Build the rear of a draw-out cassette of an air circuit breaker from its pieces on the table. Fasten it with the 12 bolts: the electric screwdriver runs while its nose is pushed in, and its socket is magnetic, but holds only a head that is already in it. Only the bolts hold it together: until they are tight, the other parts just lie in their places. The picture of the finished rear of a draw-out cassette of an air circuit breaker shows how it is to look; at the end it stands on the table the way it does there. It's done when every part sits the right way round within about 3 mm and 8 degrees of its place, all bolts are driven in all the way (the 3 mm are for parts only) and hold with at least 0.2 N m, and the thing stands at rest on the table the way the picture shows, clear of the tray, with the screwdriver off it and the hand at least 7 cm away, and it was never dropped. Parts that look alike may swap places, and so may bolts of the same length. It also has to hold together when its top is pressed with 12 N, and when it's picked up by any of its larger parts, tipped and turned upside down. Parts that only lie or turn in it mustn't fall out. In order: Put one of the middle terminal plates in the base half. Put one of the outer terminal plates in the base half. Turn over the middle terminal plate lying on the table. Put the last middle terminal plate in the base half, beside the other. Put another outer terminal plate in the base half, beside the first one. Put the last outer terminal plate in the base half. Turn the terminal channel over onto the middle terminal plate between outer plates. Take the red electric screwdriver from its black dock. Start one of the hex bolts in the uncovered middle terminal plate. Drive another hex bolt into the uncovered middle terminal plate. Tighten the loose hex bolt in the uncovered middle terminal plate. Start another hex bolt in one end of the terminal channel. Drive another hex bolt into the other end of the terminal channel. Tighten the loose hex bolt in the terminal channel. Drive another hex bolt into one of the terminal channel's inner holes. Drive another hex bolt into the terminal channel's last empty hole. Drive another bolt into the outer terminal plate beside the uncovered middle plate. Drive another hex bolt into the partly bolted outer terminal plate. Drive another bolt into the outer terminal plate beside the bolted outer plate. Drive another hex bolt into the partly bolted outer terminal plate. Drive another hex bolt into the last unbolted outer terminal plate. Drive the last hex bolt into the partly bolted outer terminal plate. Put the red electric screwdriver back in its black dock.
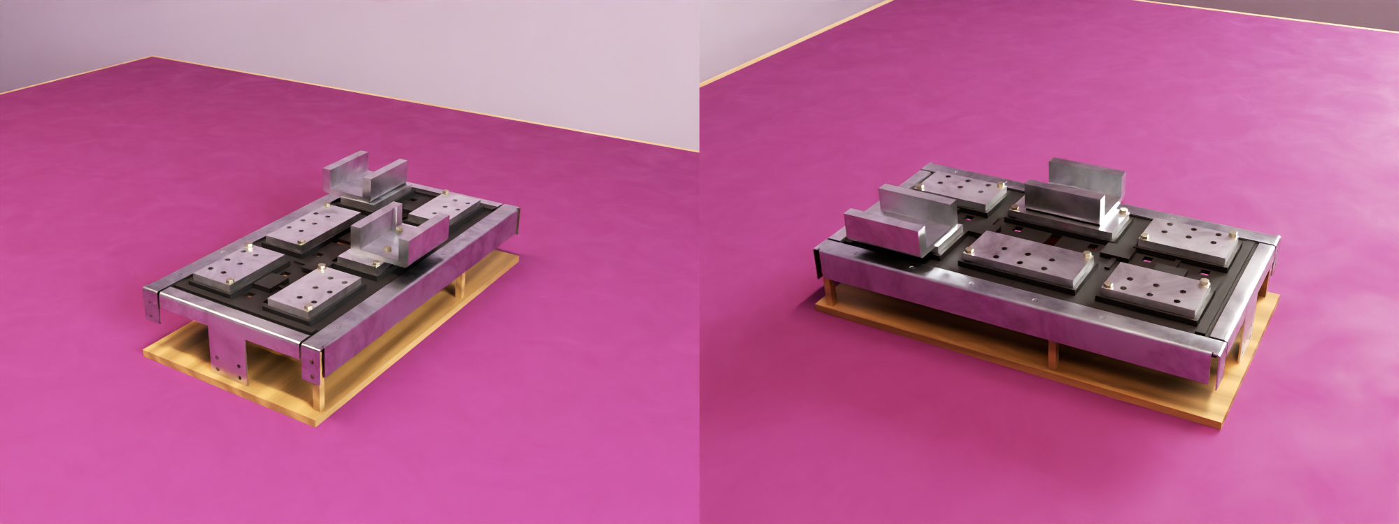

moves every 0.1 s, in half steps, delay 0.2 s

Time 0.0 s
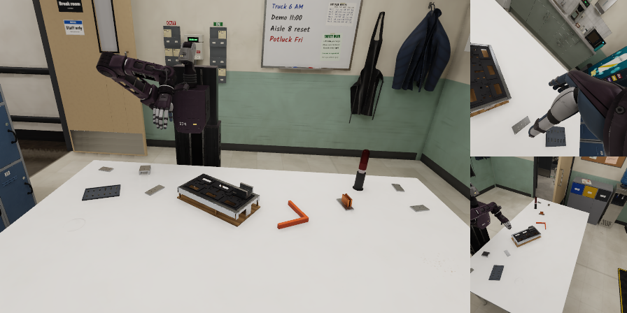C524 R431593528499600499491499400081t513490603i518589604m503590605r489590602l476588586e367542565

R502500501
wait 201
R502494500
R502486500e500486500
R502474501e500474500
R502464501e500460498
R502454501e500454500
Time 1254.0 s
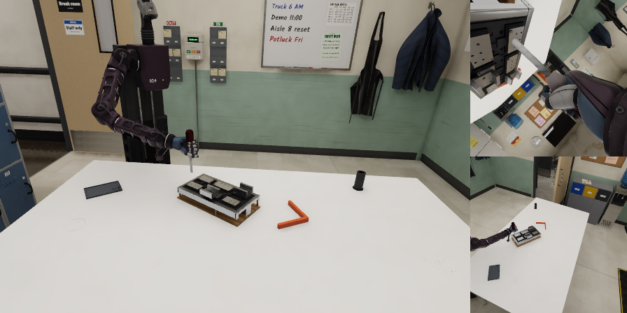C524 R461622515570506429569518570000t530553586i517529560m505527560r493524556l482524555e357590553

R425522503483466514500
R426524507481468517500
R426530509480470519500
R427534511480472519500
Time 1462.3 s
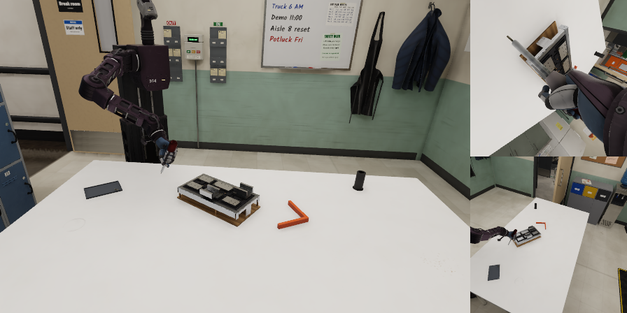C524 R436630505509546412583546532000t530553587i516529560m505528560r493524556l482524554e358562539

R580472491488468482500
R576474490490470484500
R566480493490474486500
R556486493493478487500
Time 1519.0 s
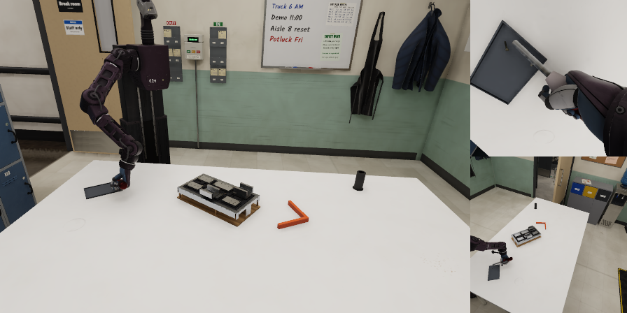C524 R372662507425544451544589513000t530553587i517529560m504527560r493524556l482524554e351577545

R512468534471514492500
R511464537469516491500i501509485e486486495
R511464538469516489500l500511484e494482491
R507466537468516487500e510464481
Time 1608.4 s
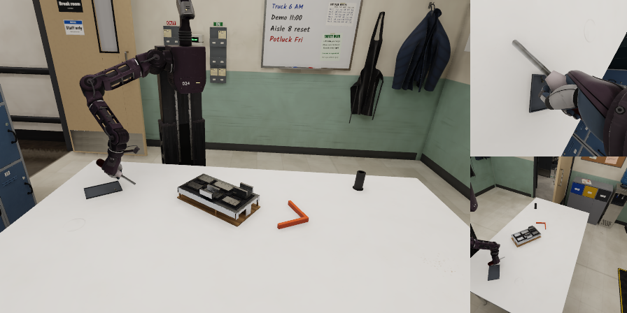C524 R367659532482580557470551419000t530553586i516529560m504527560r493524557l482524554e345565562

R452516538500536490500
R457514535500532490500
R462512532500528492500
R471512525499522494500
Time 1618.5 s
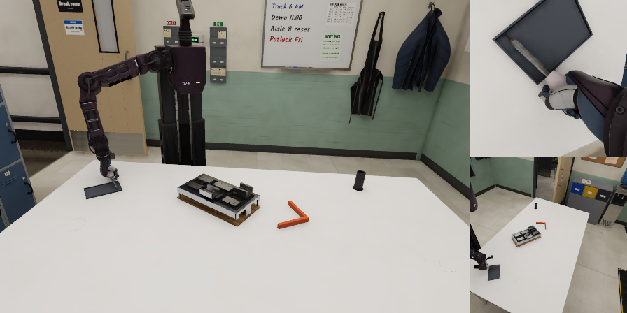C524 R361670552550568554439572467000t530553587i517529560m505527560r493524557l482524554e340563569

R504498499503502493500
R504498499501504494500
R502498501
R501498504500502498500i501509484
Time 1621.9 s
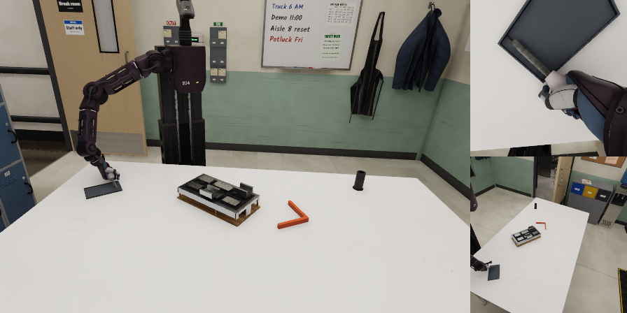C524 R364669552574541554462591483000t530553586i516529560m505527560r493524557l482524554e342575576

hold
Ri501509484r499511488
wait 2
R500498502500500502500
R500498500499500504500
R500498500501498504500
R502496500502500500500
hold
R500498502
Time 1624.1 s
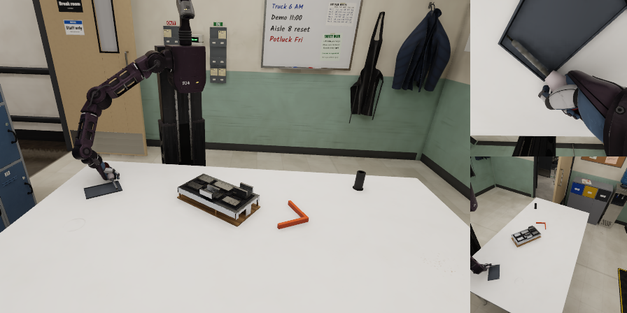C524 R364668553580527553473596491000t530553587i516529560m505527560r492524557l482524554e345580575

R503498497507502494500
R506498499505502497500
R506498499505502497500i502509485r499512489
R504496499507502496500
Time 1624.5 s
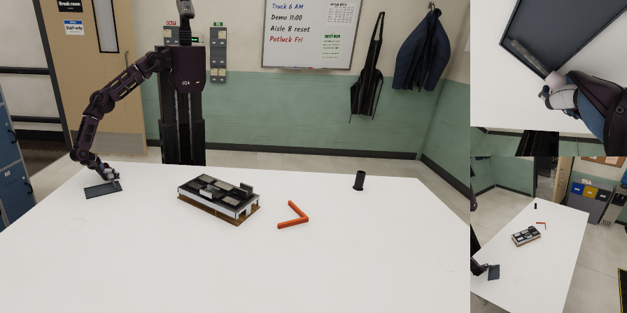C524 R364667552583520552479598496000t530553587i516529560m505527560r492524557l482524554e349584574

R502496500505502497500
R502498501
hold
hold
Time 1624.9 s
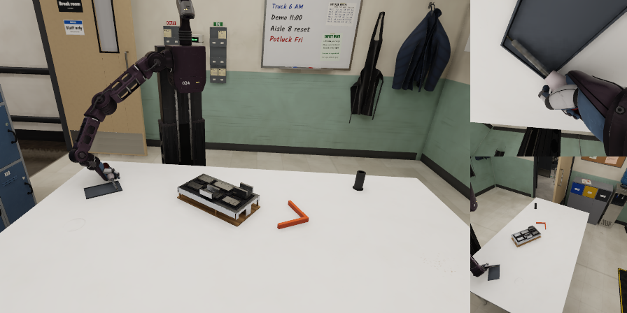C524 R365666552584516552482598498000t530553587i517529560m505527560r493524557l482524554e351586573

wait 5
Rl500511484
Ri501510485
hold
hold
hold
hold
R502496501
R501490504
R499484504
R499478504e483476498
R501474504
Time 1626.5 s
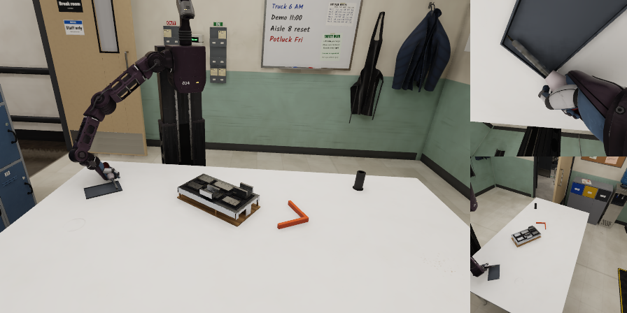C524 R365665552584516552482598499000t530553587i516529560m505527560r493524557l482524554e350586574

R501472504
R501476504
Rl499510484
R502494501
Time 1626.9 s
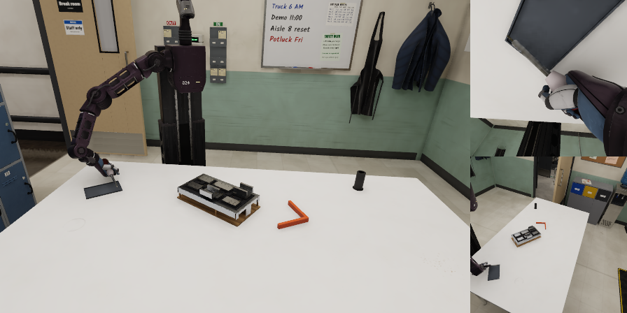C524 R364661553584516552482598500000t530553587i516529560m505527560r493524557l482524554e346580574

hold
hold
Rr499511488
hold
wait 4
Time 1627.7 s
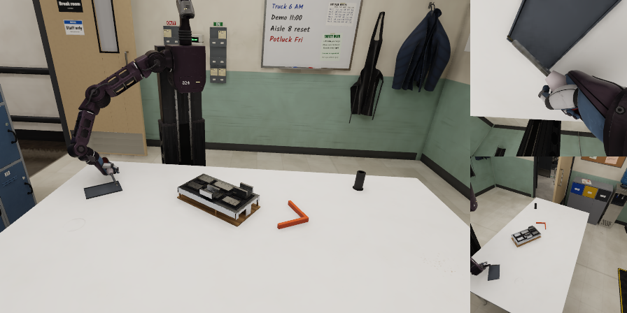C524 R364660553584515552482598500000t530553587i516529560m505527560r493524557l482524554e344578575

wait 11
Rm500510489
hold
hold
hold
hold
Rr499512489l500511484
hold
Rm500511490
hold
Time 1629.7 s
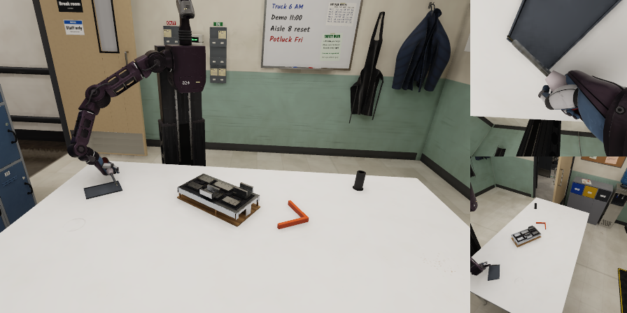C524 R364660553584515552482598500000t530553587i516529560m505527560r493524557l482524554e344578575

hold
hold
Rr498511489
hold
hold
hold
Rl499510484
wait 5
Ri501509484
hold
R502492500m499511490
R502484500
R502476500
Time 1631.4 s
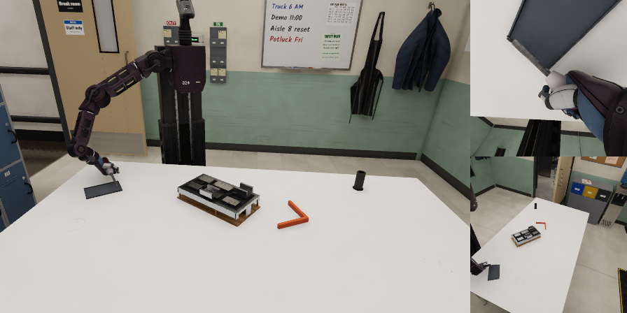C524 R364660553584515552482598500000t530553587i516529560m505527560r492524557l482524554e344578575

R502472501
R500474500
R500480500
R500488500
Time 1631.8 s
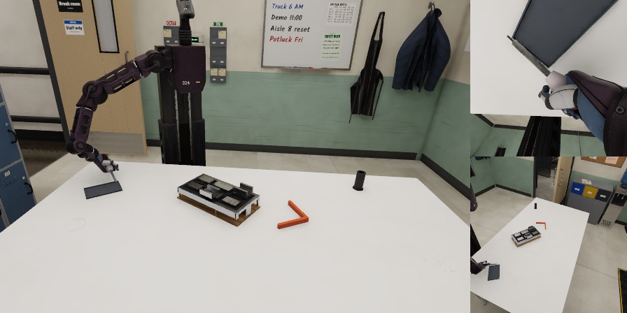C524 R365655553584515552482598500000t530553587i516529560m504527560r492524557l482524554e342574575

R502494501r499512489
hold
hold
hold
hold
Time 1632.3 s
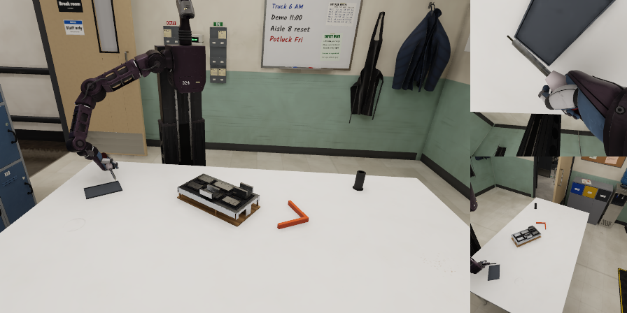C524 R364654553584515552482598500000t530553587i516529560m504527560r493524557l482524554e341571575

hold
B500500503
B498498515
B496494532
B494491549
Rm500510489 B494489558
Rr499511488 B493489561
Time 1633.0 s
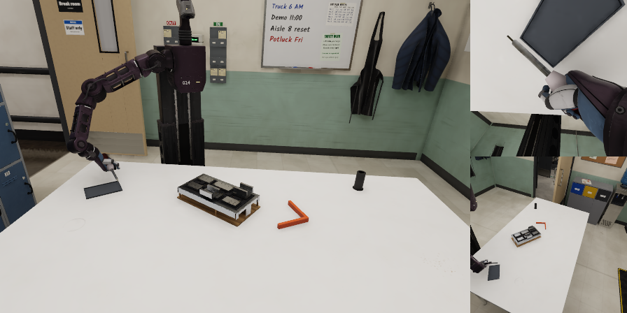C524 R367653550582515556482598499000t530553587i516529560m504527560r493524557l482524554e342572571

B494490556
B495493544
B497496527
hold
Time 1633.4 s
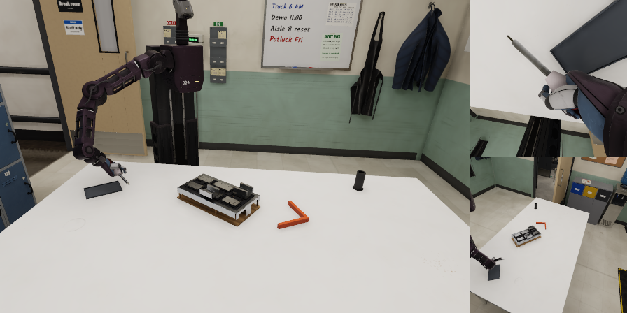C524 R378654541571515569483598496000t530553587i516529560m505527560r493524557l482524554e350572557

hold
Rm500511490
Rl500511484
hold
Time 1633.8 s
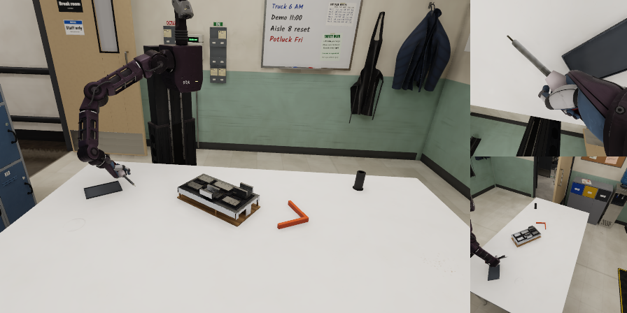C524 R382653539568515572483598495000t530553587i516529560m505527560r493524557l482524554e353571553

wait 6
Rr499512489
hold
hold
Rl499510484
hold
hold
R503498503498498500500
R505496503496494501500
R510494506495486503500
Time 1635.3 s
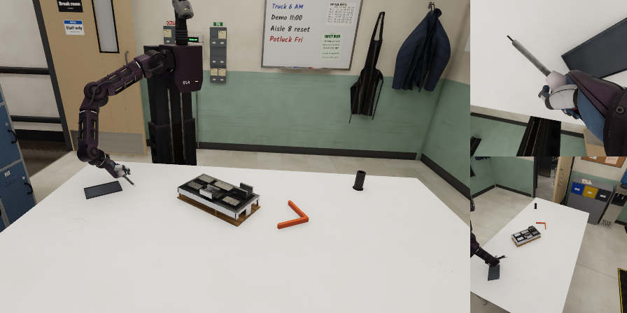C524 R381654539568515572483598495000t530553587i516529560m505527560r493524557l482524554e353571554

R512492507493480504500r498511489
R515490511491474504500
R517490512490470502500
R521488511488466503500
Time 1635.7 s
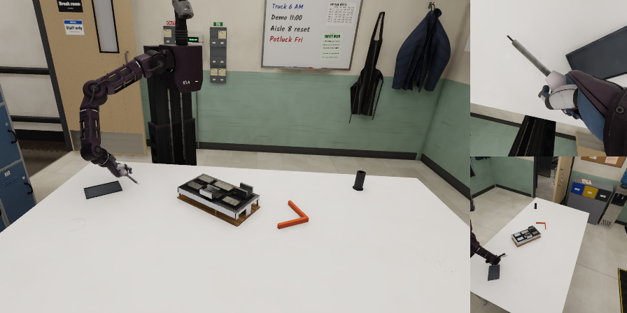C524 R383653540560519578483598490000t530553587i516529560m505527560r493524557l482524554e353570553

R523486509486464503500
R524482505484462504500
R527482500484462504500
R527482494484462502500m499511490
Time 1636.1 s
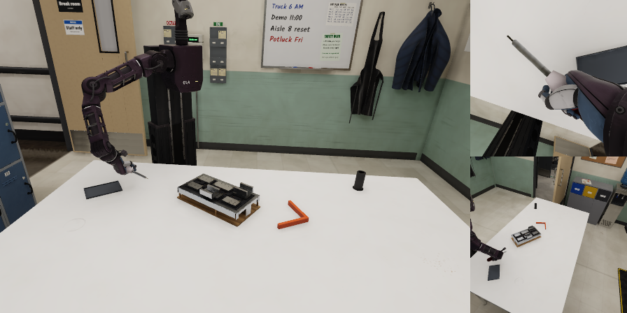C524 R386651542539526588485596478000t530553587i516529560m505527560r492524557l482524554e353566551

R526482490486462501500
R528480487486464501500
R532480486484464502500
R535480482482462500500
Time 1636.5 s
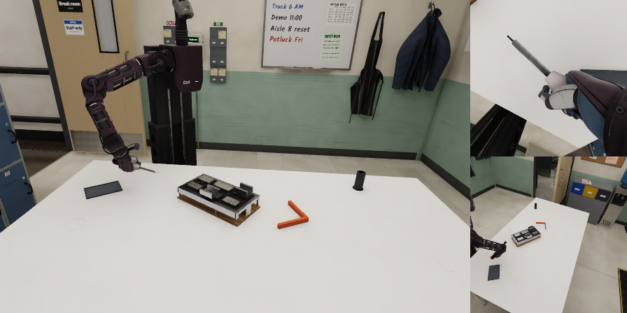C524 R390648540514536592492593465000t530553587i516529560m504527560r492524557l482524554e354564549

R538482477482462500500e521506483
R538482470484464502500e525504478
R539482466482464502500e529502475
R537480466482464500500e529498477
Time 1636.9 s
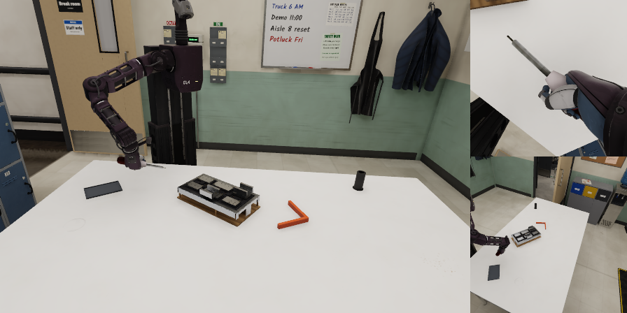C524 R396644536490546588502589454000t530553587i516529560m504527560r492524557l482524554e357565546

R540480468482464500500r499512488e529496477
R540480468482464500500e531496476
R541480466480464501500e533494474
R544482461480464503500m500511489e538490470
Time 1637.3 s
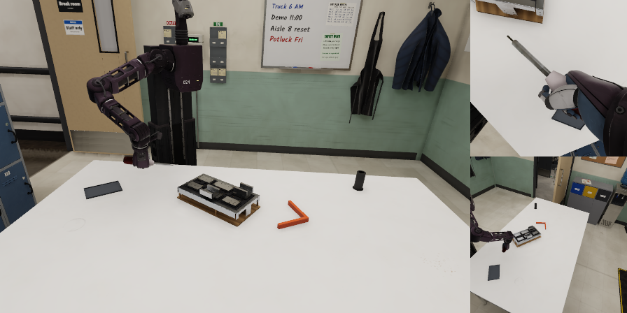C524 R404641528468556577514583445000t530553587i516529560m504527560r493524557l482524554e363565541

R549484454480466503500e546488469
R552482449480466501500e550488470
R554482448478466501500e549488472
R556484452478464501500e551490473
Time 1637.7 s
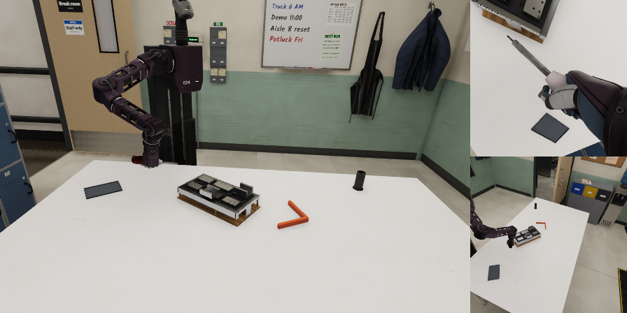C524 R412638519451564558528575440000t530553587i516529560m505527560r493524557l482524554e371563536

R556486452478466503500e552486475
R554484452478466503500e550480478
R552480453478466501500e548476478
R555480454476466502500r499512489e549474480
